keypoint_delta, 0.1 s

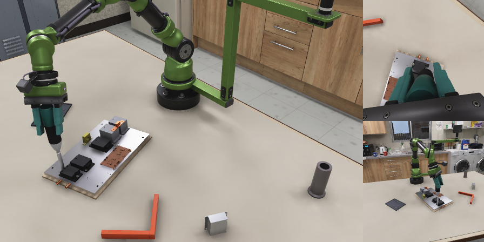R -348 570 742, 1 94 -35, -100 0 -3, 38. Camera 757, 0 59 81, 100 0 0

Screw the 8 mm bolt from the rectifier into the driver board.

R500491500463501499537501501
